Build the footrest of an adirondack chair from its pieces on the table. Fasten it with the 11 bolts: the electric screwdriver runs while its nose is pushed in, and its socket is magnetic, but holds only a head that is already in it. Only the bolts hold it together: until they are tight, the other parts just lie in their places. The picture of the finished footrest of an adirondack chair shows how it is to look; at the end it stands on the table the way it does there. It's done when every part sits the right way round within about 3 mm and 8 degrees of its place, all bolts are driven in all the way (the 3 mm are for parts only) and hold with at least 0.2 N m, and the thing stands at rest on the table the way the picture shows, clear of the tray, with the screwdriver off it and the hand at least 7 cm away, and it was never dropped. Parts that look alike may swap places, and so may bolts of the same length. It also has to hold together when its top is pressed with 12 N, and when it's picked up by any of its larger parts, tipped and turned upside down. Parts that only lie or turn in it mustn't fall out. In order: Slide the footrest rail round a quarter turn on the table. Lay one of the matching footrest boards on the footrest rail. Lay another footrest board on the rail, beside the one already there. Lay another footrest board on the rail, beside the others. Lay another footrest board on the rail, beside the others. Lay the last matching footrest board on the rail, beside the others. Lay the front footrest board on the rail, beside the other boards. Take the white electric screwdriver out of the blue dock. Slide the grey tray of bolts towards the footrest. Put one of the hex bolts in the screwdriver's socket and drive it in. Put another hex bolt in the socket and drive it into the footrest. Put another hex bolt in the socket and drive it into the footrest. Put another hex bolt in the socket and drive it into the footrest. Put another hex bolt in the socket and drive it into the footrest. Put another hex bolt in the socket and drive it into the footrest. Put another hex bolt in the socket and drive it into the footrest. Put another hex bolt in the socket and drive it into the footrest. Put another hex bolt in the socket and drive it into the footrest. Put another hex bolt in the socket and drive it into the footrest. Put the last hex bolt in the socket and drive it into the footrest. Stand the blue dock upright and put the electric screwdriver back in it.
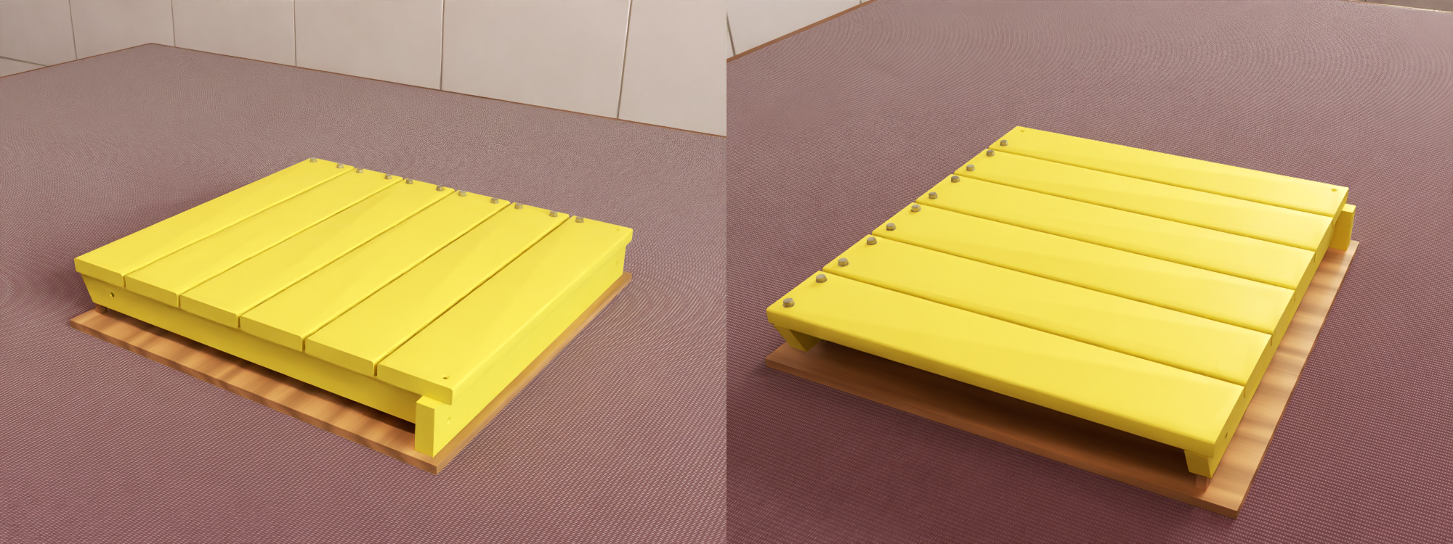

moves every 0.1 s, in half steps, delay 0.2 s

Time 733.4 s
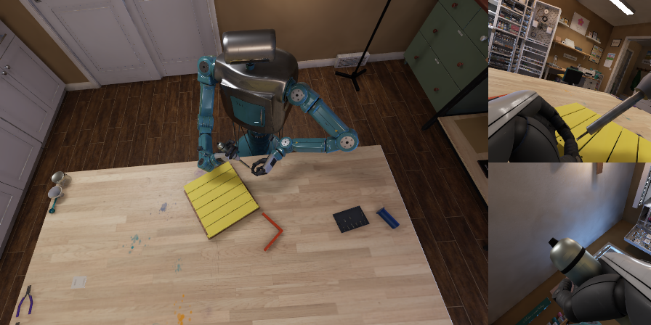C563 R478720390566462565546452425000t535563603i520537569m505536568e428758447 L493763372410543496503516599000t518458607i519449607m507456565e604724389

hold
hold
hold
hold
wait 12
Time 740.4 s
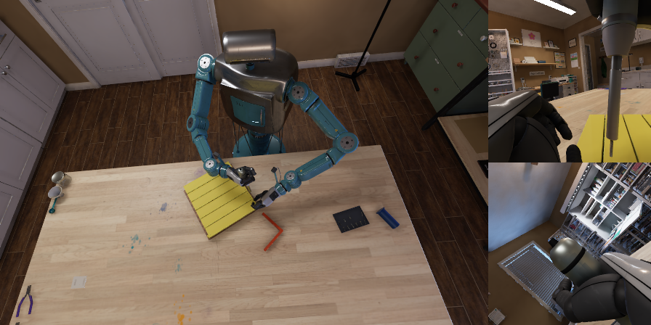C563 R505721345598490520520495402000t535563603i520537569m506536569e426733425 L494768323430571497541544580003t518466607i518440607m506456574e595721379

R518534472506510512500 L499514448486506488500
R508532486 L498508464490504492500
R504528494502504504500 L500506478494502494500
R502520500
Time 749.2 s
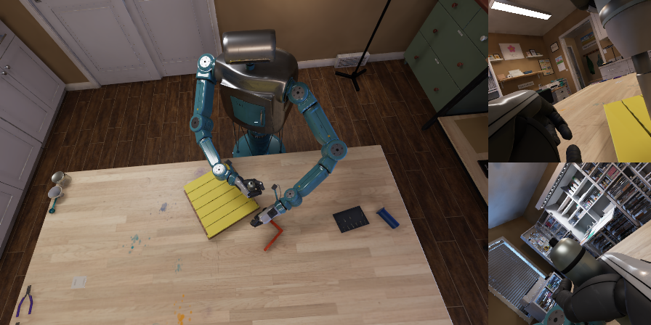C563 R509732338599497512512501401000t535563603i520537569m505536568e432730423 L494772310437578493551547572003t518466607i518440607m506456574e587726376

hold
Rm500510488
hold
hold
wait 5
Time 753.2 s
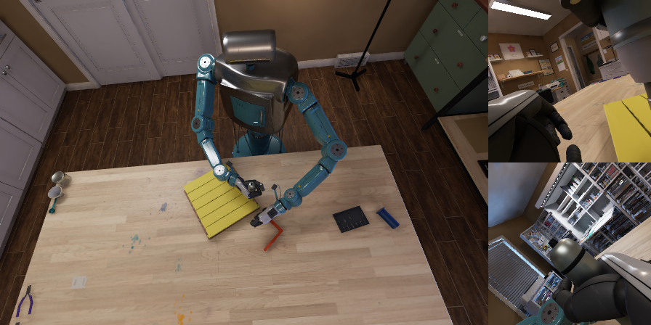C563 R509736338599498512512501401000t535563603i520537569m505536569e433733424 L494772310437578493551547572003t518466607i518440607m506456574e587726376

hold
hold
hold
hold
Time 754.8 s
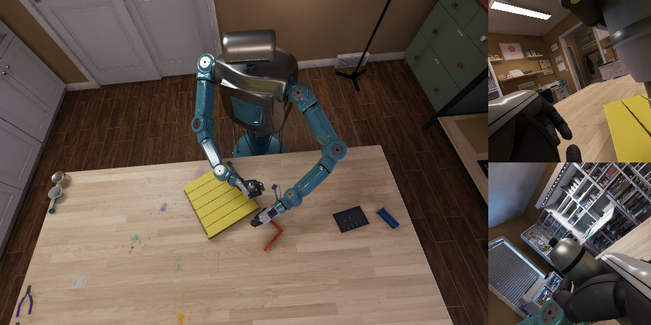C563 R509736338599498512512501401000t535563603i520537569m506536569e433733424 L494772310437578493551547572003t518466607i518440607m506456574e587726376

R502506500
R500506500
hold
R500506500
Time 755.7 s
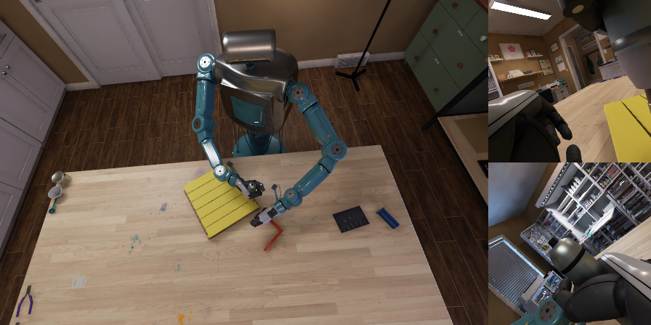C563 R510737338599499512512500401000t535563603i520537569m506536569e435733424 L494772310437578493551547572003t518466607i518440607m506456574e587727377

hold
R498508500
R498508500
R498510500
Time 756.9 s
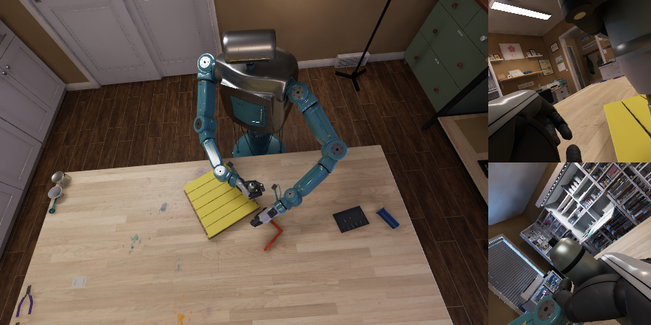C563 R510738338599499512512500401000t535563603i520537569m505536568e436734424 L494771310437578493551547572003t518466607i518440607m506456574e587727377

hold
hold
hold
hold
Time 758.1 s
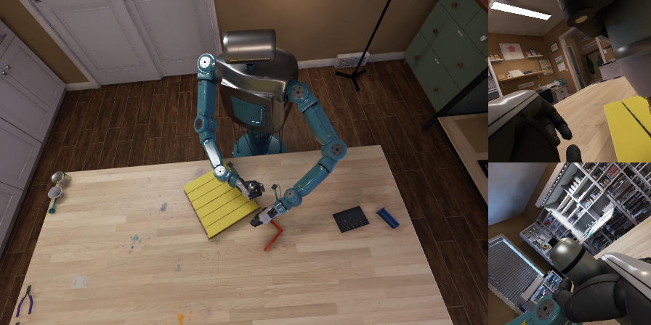C563 R510739338599499512512500401000t535563603i520537569m506536568e436734424 L494771310437578493551547572003t518466607i518440607m506456574e587727377

Rm500510488
hold
hold
hold
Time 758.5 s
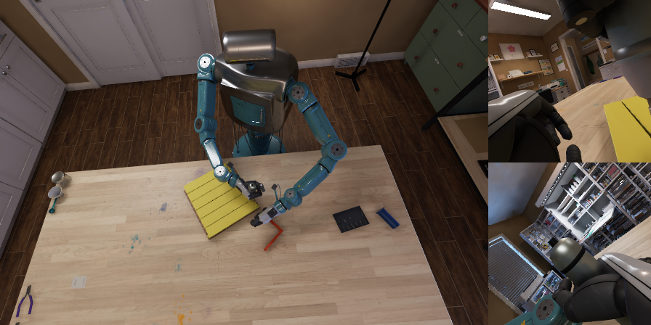C563 R510739338599499512512500401000t535563603i520537569m506536568e436734424 L494771310437578493551547572003t518466607i518440607m506456574e587727377

R498510500
hold
hold
hold
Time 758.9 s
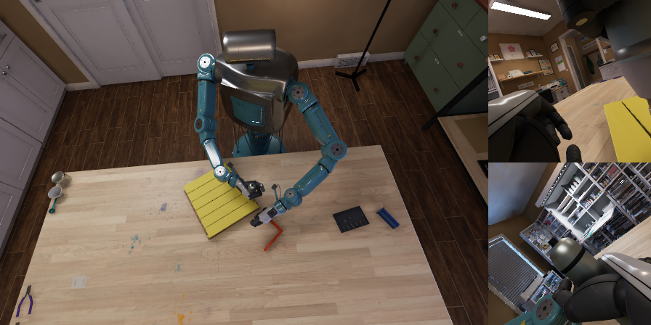C563 R510739338599499512512500401000t535563603i520537569m506536568e436734424 L494771310437578493551547572003t518466607i518440607m506456574e587727377

hold
R500510500m499510488
hold
L506502496500496502500
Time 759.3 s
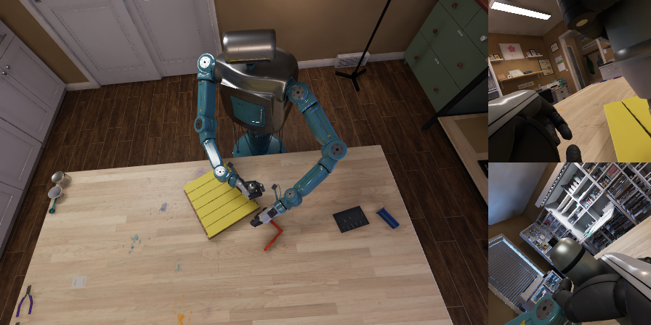C563 R510739338599499512512500401000t535563603i520537569m505536568e436734424 L494771310437578493551547572003t518466607i518440607m506456574e587727377

L518502494500492504500
R498510500m500510488 L534506490498482506500
L550508489498474510500
L566510485498464514500
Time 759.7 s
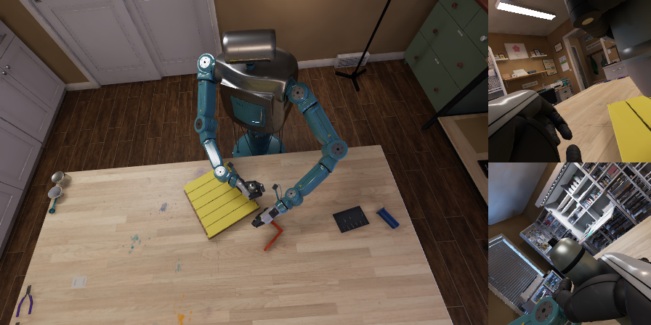C563 R510739338599499512512500401000t535563603i520537569m505536568e436734424 L498772309436576488545549575003t518466607i518440607m506456574e589728379

L584510481498454516500
R498510502 L594512477498448518500
L600512475496444520500e529530550
R498510500 L600514475496444522500
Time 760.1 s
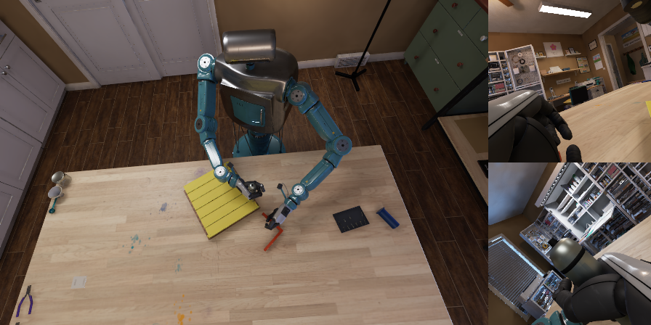C563 R510739338599499512512500401000t535563603i520537569m505536568e436734424 L514773304435568467514553583003t518466607i518440607m506456574e597733388

L598510477496444522500
R498510500 L598510477498444520500e510514524
Rm501510488 L598508477498442520500
L596508477498444518500
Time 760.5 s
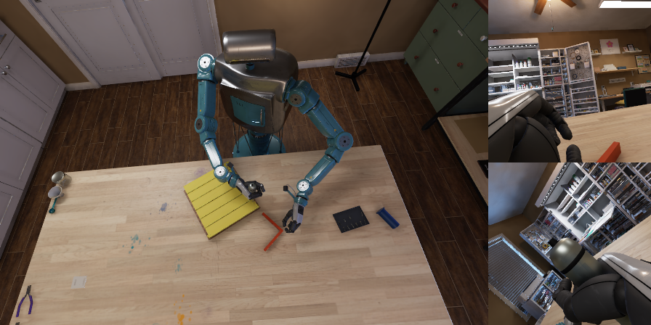C563 R510740338599499512512500401000t535563603i520537569m505536568e436734424 L536775298444558441473554579003t518466607i518440607m506456574e601737396

L592510483502444516500
L590504491510446514500e502500502
R498510500m500510488 L588500501518450510500
L588492515530454506500
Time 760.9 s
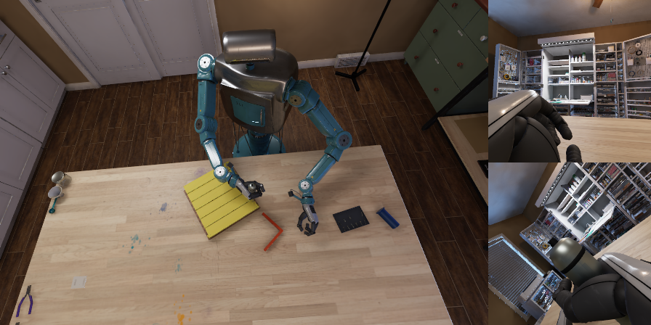C563 R510740338599499512512500401000t535563603i520537569m506536568e436734424 L557776294465554423438547562003t518466607i518440607m506456574e602740399

L588490527540458502500
L588486537548460500500
R498510500 L588484543552462499500e532422488
Ri501509488 L588484545556462499500
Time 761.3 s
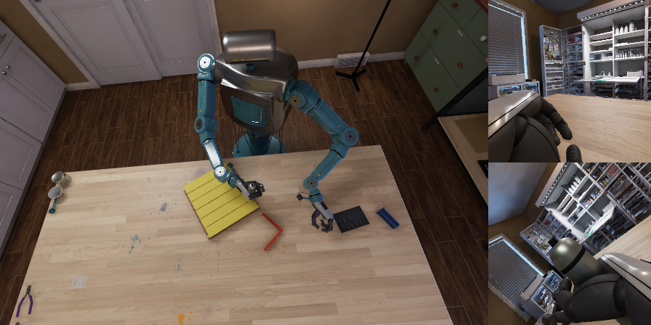C563 R510740338599499513513500401000t535563603i520536569m506535568e436734424 L579774301488575435417529548003t518466607i518440607m506456574e608730398

R500510500 L588484545556462501500
L584486541554464501500
R498510500 L584486539554464501500
Rm499510489 L578492535550466501500
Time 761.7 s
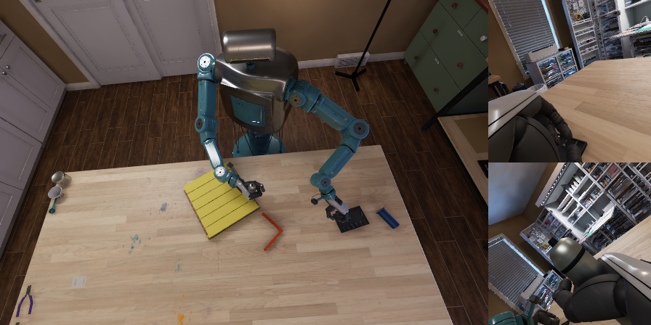C563 R510740338599500512512500401000t535563603i520537569m506536568e437734424 L597772312502594466406513532003t518466607i518440607m506456574e612717396

L570500531544472500500
L552510523534478500500
L536516516524484500500
Rm500510489 L520518508514490498500
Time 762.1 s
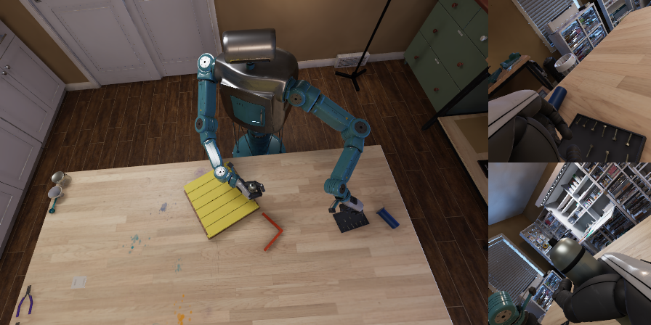C563 R510740338599500512512500401000t535563603i520537569m505536568e437734424 L610772318505600493402506518003t518466607i518440607m506456574e610717394

L510516502
L502510500
hold
hold
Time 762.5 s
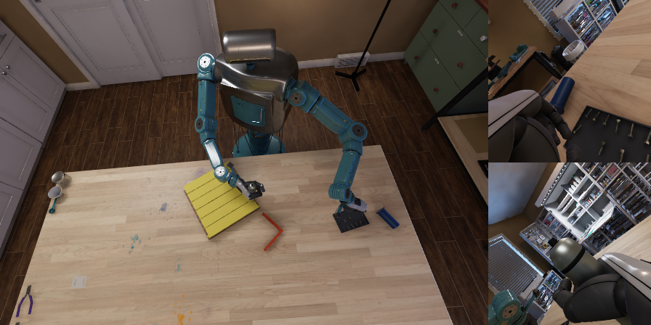C563 R510740338599500512512500401000t535563603i520537569m505536568e437734424 L612775320505600499401505514003t518466607i518440607m506456574e609719393

hold
Ri502509488
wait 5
Rm501510489
hold
hold
hold
Ri501509489
Rm499510489
hold
hold
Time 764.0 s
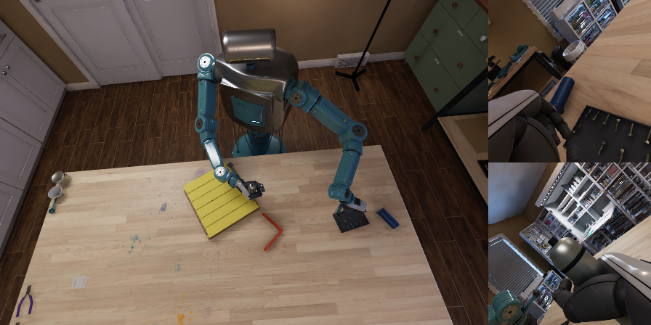C563 R510740338599500512512500401000t535563603i520537569m506536569e437734424 L612775320506600499401506514003t518466607i518440607m506456574e609719393

Rm500510488
Ri501508488
hold
hold
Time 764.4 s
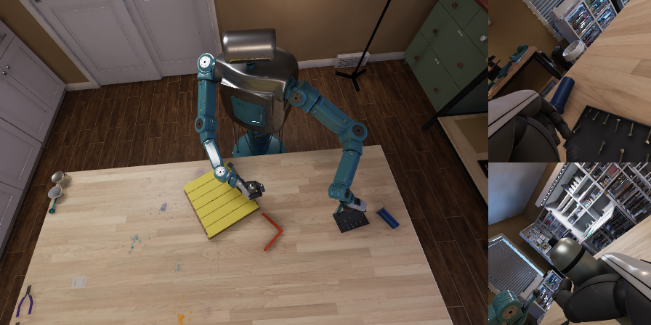C563 R510740338599500512512500401000t535563603i520537569m505536569e437734424 L612775320506600499401506514003t518466607i518440607m506456574e609719393

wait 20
Ri501508487m500509487
hold
hold
hold
Rm500510488
hold
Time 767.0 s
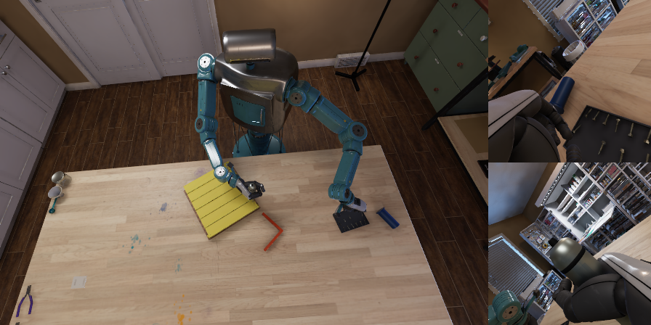C563 R510740338599500512512500401000t535563603i520537569m505536568e437734424 L612775320506600499401506514003t518466607i518440607m506456574e609719393

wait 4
Ri501508488
hold
hold
Rm500510489 L500502498
L500508498
L502514496
L504524492500498502500
L504532490500496502500
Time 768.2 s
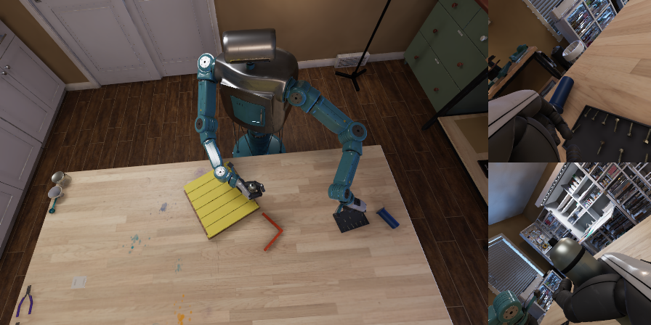C563 R510740338599500512512500401000t535563603i520537569m505536568e437734424 L613776320506600499401506514003t518466607i518440607m506456574e608720392

L504540490500496502500
L504542490
L504534494498498500500
L502526498
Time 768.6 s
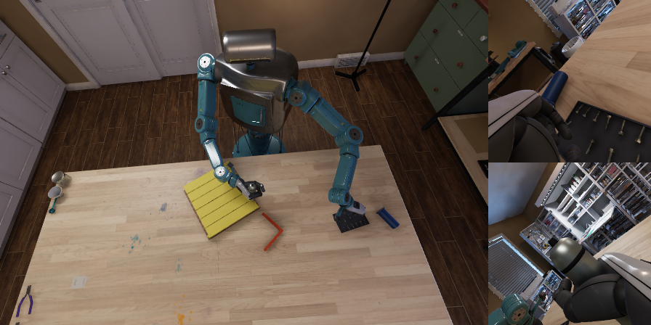C563 R510740338599500512512500401000t535563603i520537569m505536568e437734424 L613784318504600499401504511003t518466607i518440607m506456574e605725391

L500520500
Ri502509488 L500514498
hold
hold
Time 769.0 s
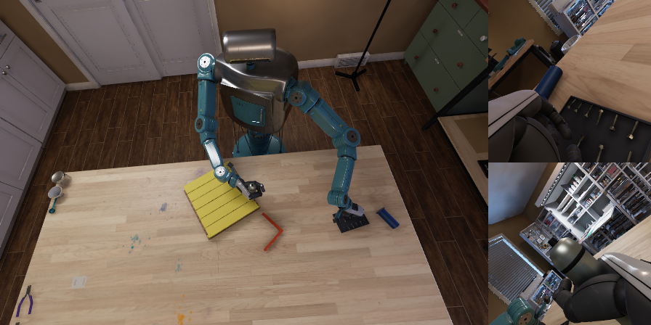C563 R510740338599500512512500401000t535563603i520537569m505536568e437734424 L614788317504600499401504511003t518466607i518440607m506456574e603727391

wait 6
L500502500
Ri501509488 L500506500
L500508500
L500512500
L500512500
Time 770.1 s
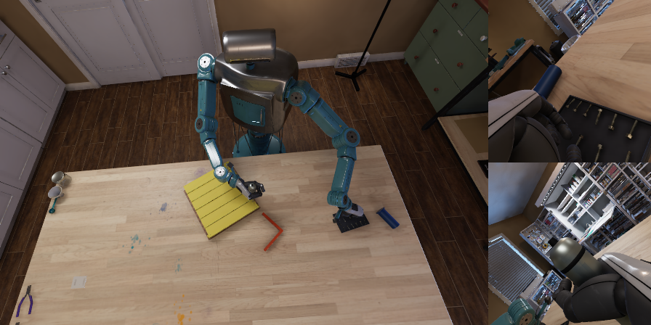C563 R510740338599500512512500401000t535563603i520537569m506536568e437734424 L614789317504600498401504511003t518466607i518440607m506456574e603728391

L498512500502500500500
L498512498
L500514500
L500502498t500501501
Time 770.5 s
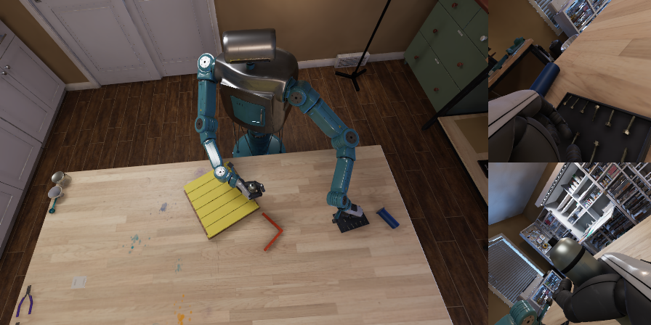C563 R510740339599500512512500401000t535563603i520537569m506536568e437734424 L614791317504600499401504511002t518465606i518440607m506456574e602729391

Li500500501
hold
L500502500
Lt501502501
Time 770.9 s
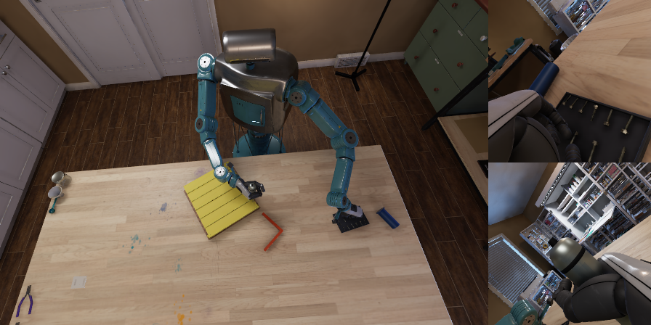C563 R510740338599500512512500401000t535563603i520537569m506536568e437734424 L614791317504600499401504511003t518466606i518440608m506456574e602729391

hold
Li499499500
hold
Lt500501501
hold
Lt500499501i500502500
L500504500t500499500i500501500
L500506500t500497499i501503499m500500498
Lt500496498i501504498m500500497
L502506500m500500497
L500506500i500503499m500500497
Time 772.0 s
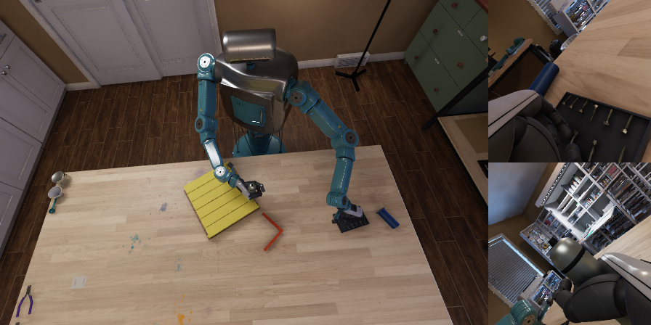C563 R510740338599500512512500401000t535563603i520537569m506536568e437734424 L613791317504600499401504511000t518463605i519442607m506456572e602729391

L500506500t500498500m500500497
Lm500500497
L500506500i500501500m500500497
L500508498t500499500i500502500m500500497
